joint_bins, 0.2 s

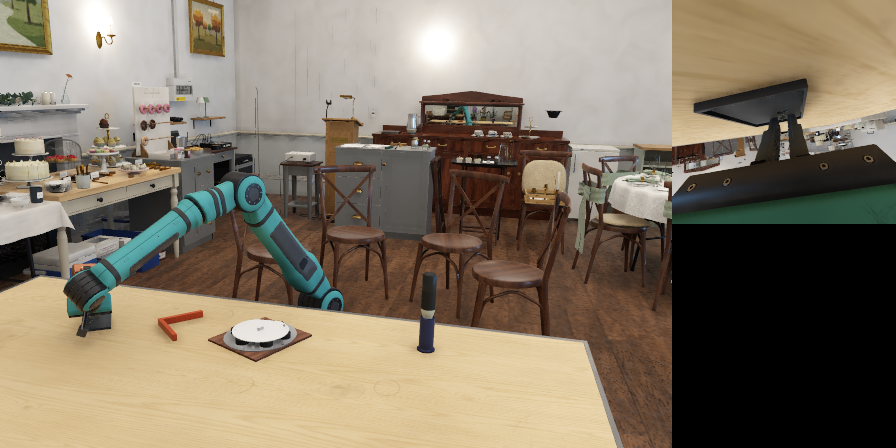R joints 52 33 82 -45 94 126, 423 -731 19, -78 -14 -61, 18 -98 -1, 12. Base. Camera 2099 -322 671, -96 17 -23, 18 98 2

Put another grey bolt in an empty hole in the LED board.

128 128 128 128 128 128 0 128 128 128
